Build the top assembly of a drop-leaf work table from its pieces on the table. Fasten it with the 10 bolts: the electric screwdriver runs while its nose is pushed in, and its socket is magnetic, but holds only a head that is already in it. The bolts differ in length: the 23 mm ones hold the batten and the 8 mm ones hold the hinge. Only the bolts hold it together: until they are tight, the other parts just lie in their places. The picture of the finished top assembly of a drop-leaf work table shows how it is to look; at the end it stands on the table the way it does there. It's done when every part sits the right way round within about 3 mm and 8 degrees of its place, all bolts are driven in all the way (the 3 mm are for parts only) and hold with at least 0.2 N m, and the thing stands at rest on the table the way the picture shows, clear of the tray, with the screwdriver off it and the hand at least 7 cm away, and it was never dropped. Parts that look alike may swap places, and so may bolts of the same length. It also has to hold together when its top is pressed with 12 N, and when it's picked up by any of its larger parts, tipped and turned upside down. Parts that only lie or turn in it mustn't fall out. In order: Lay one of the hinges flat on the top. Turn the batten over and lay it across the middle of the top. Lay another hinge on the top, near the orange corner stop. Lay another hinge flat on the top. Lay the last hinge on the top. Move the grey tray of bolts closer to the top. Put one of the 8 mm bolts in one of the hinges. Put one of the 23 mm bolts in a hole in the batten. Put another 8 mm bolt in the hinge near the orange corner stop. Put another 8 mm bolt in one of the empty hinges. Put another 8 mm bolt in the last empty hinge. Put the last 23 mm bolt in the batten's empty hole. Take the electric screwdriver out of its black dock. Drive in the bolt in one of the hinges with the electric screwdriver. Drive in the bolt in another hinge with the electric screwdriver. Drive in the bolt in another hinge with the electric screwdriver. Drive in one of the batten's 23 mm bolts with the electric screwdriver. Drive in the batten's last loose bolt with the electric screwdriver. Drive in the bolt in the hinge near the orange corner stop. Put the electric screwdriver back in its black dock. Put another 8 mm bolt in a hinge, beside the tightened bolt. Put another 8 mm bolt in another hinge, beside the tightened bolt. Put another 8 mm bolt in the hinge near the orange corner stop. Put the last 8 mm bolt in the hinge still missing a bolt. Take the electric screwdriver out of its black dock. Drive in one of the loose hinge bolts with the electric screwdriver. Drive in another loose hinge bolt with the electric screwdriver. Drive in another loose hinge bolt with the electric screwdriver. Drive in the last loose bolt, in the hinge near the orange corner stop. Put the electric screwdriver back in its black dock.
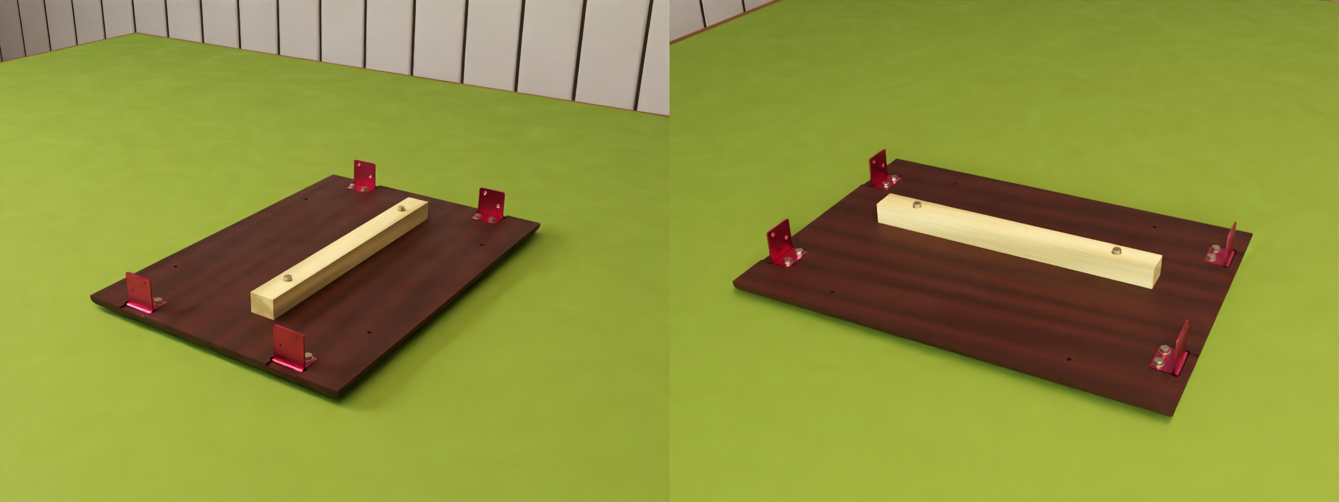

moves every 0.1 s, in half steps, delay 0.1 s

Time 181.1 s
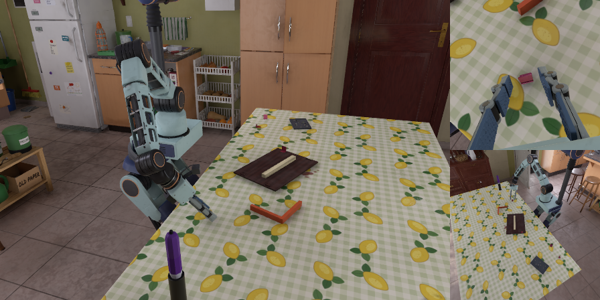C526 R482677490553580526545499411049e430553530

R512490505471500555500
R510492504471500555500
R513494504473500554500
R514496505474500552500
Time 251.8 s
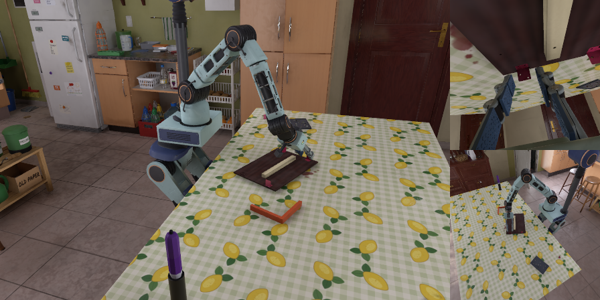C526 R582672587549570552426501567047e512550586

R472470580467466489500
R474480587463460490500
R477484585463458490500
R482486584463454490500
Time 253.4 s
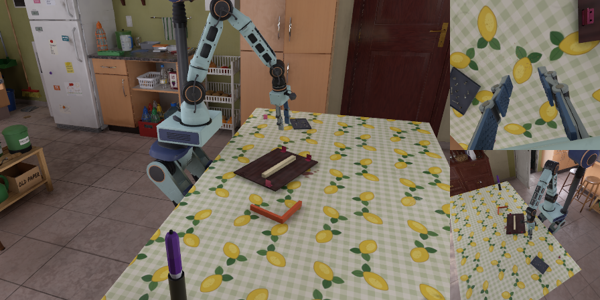C526 R567661647517598513443520420049e495528632

R490500561475440501500
R490500561476440502500
R490500561476440505500
R489502563476440505500
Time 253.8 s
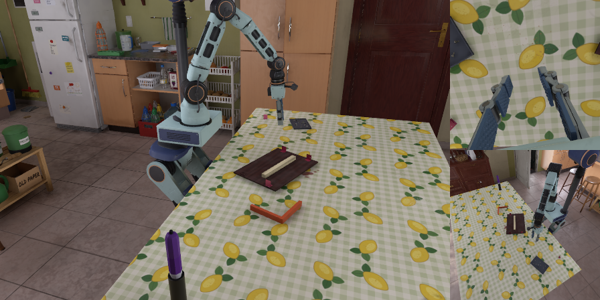C526 R565661661512599500485502401049e497530639

R489502563476440505500
R490502564475440507500
R489502563475442507500
R487504567475440510500
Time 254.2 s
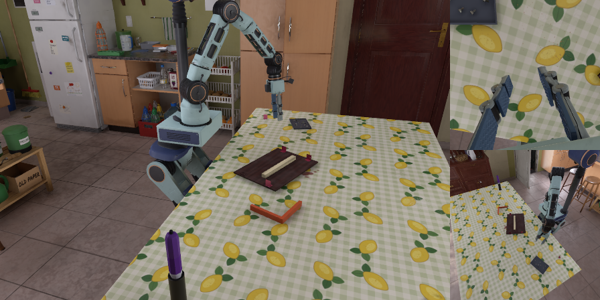C526 R563661674510599486531484406049e501533648

R487504567474442511500
R487506567474444514500
R486506569474444514500
R486508571474444514500
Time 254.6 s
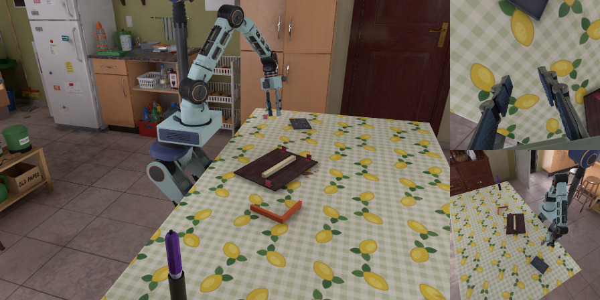C526 R561662687511596474565473429049e506540660

R486508574474446517500
R485510576472448518500
R485512579471450520500
R484514580473454521500
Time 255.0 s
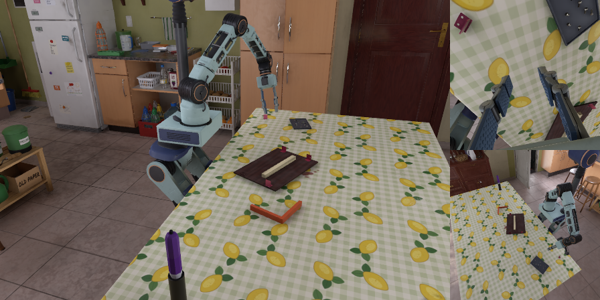C526 R558663705513590458593474474049e510551674

R485520579474458520500
R485526581475460521500
R488532576477464519500
R491540557482474516500
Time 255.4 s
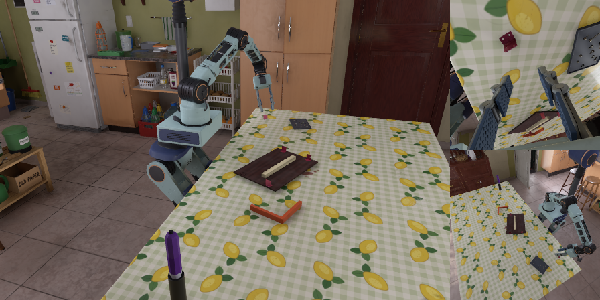C526 R554667723515582445599489510048e512570690

R494540536488482510500
R498532517
R502520504
hold
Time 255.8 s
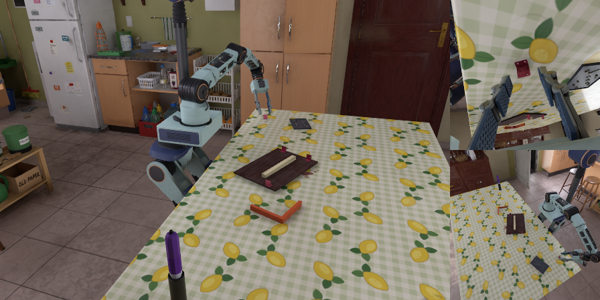C526 R553675732516577439597500525049e511587700

R500502500
hold
hold
hold
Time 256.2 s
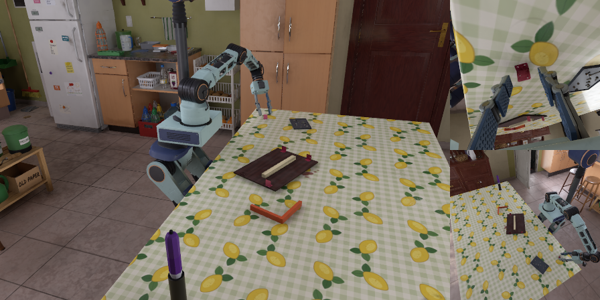C526 R553676732517578439597499525049e511587700

hold
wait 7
R500504500500500500488
R499510501
R497516500
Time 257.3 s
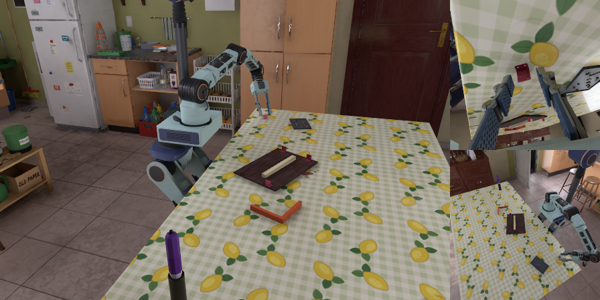C526 R553677732517578440597499525036e511587700

R497518500
R497516500
hold
hold
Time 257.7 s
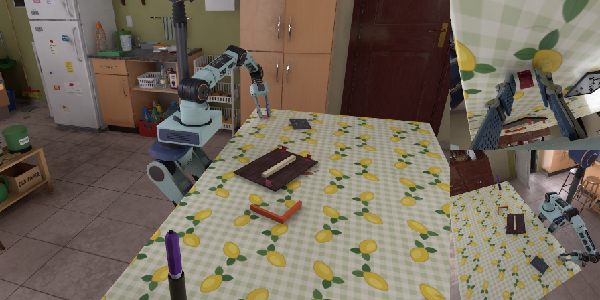C526 R552680732517578439597499525036e511589701

hold
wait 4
R500500500500500500464
hold
hold
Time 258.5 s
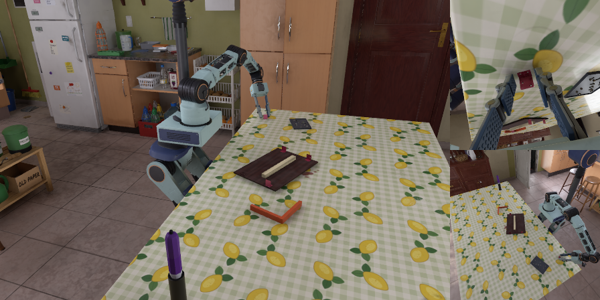C526 R552680732517578440597499525031e511589701

hold
hold
hold
hold
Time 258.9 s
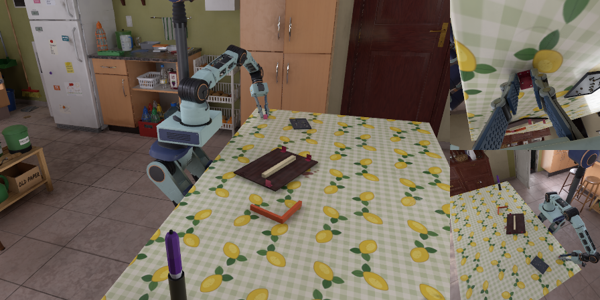C526 R552680732517578440597499525022e511589701

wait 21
R500492500
R501480499
R498466485501502501500
R493456466503504500500
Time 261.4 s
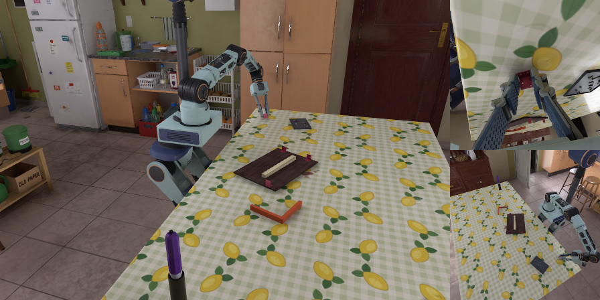C526 R552678732517578440597499525022e511588700

R487456440504508498500
R482464419503510500500
R480472406504512501500
R479478402506514500500
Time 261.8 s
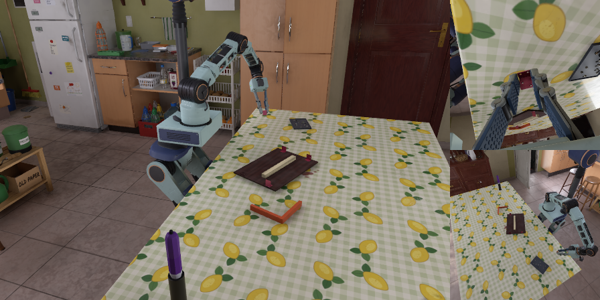C526 R550669720515579441598497521022e511570691

R479482399506516500500
R479484399504516501500
R479486399506518500500
R480488398506520500500
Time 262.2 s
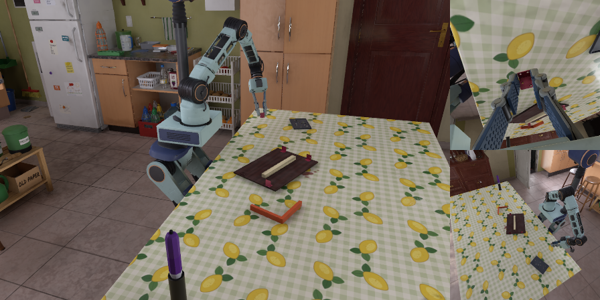C526 R545665698509582444599495510022e510552676

R480490398506520500500e476450440
R480492398506520500500
R477492395506520500500
R478492393506520500500
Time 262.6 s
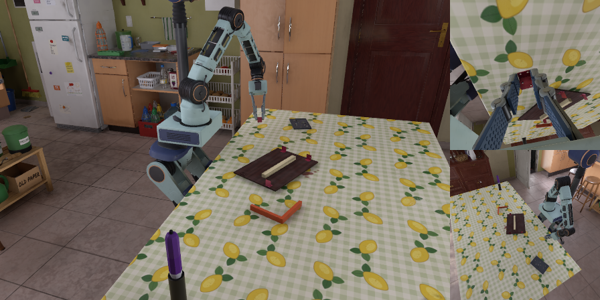C526 R540663675502585447600494495022e505540662

R481494396506522500500
R483496395506522500500
R481496393503522500500
R478498393503522500500
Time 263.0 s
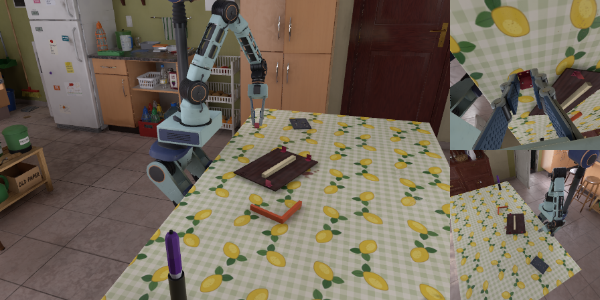C526 R535662652495588452598494479022e498532648

R480498398503520500500
R481500396504520501500
R480500395504522501500
R478500393503522500500
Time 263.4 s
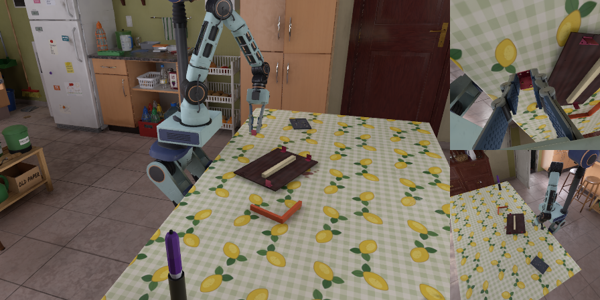C526 R531662629488589457593495463022e493528638

R480500398500518500500
R478502396500518500500
R480506395501518501500
R478506396501518501500
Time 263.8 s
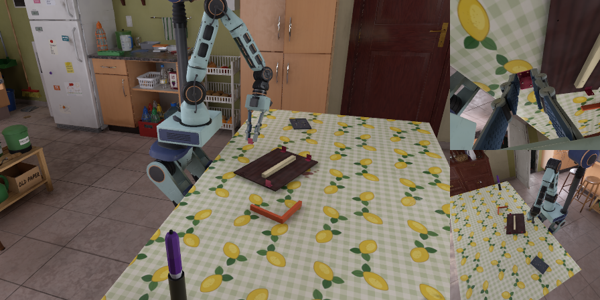C526 R526662606481590462586497449022e489527630

R478508396499516501500
R480512395499514501500
R481518399499514501500
R482522402499512501500
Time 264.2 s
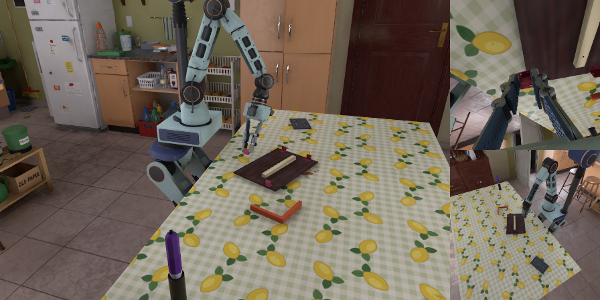C526 R521664583475591466579499438022e492528623

R484528417499510501500
R490536437499506499500
R496534466499502499500
R500526489
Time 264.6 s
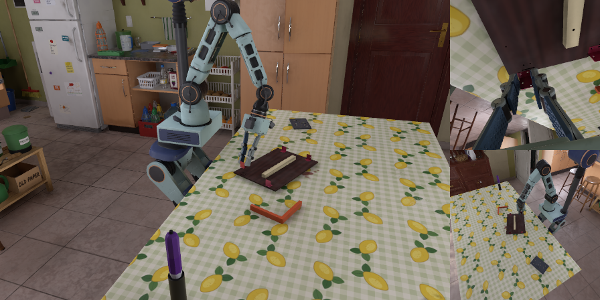C526 R517671565472591469573500432022e501532615

R501516499
R501506501
hold
hold
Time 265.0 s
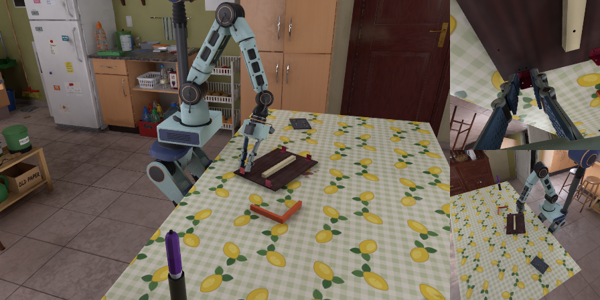C526 R517674564472591468573499432022e504534614

hold
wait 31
R500502500
R500504500499502501500
R500506500
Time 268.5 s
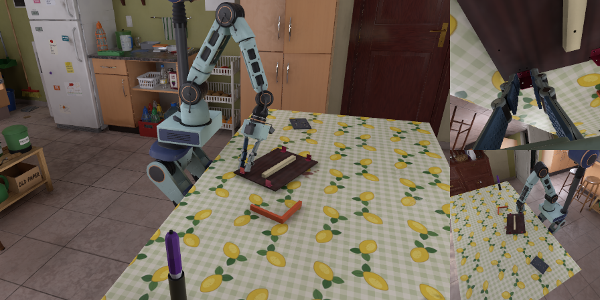C526 R517675564472590468573499432022e504534614

R501508501
R500506500
R500504500
R499504501
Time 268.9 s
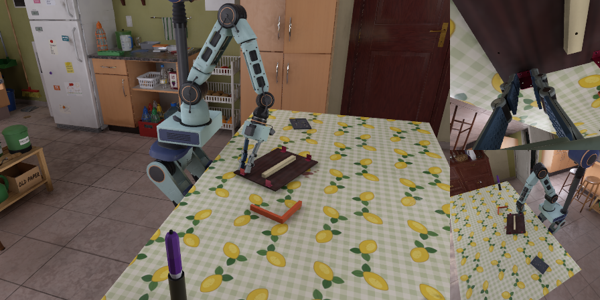C526 R517676564471590468573499431022e506535614

R499504501
R500504500
hold
hold
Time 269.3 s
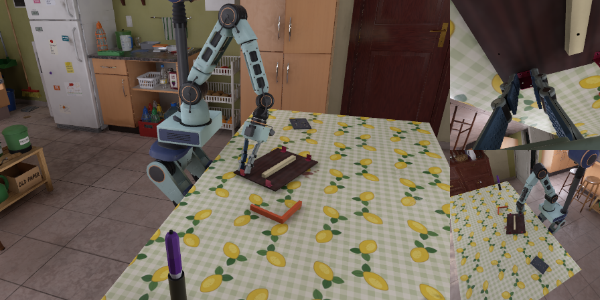C526 R517677564471590468573499431022e507535614

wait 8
R500500500499500499514
R500500500499500499512
R500500500500500500500
hold
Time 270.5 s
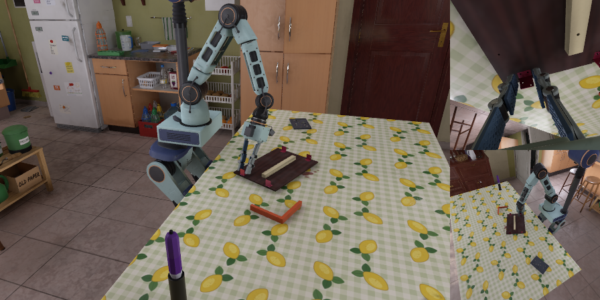C526 R517677564472590467573498431036e507535614

hold
hold
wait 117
R501494501
R502484504
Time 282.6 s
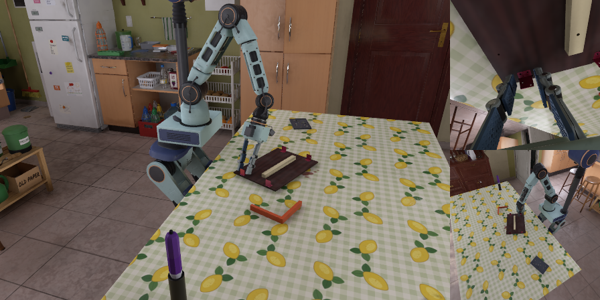C526 R517677564471590468573498431034e507535614

R506468508
R509452511
R507452510
R503466503
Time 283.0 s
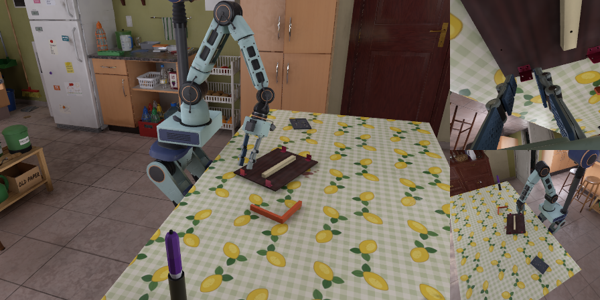C526 R518670566472590468573498431034e501532616

R500482500
R499494499
hold
hold
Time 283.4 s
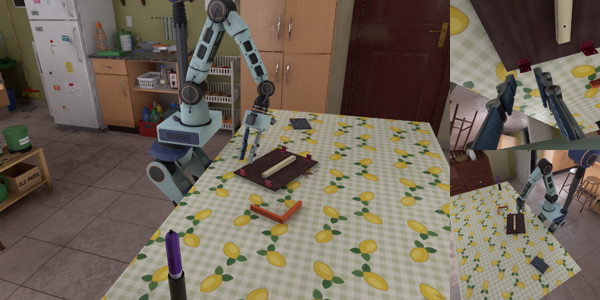C526 R518665566472590468573498431034e497530617

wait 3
B499500500
B490499500
B476499500
B465498500
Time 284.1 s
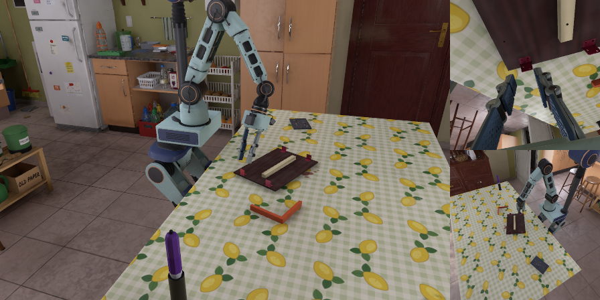C526 R516665567471590468573499431034e495530617

B464498500
B475499500
hold
hold
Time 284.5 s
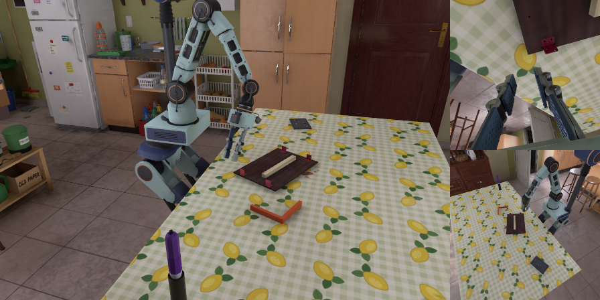C526 R503665570472590468573498431034e482530621

hold
hold
hold
hold
hold
